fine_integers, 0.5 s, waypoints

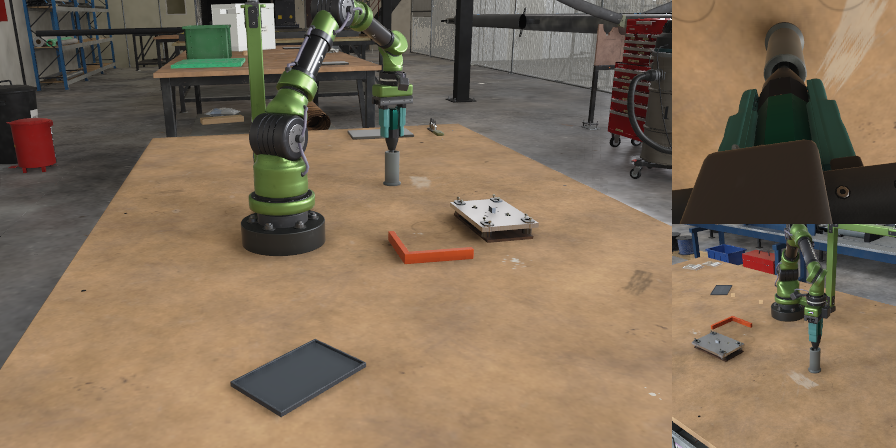R 320 393 902, 0 0 -100, 97 26 0, 34. Camera -70 -1216 1199, 14 94 -32, 99 -15 -2
31953,39331,90165,-19154,-24871,41,3436

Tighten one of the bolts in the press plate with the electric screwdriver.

32585,38092,98959,-19642,-24492,27,0
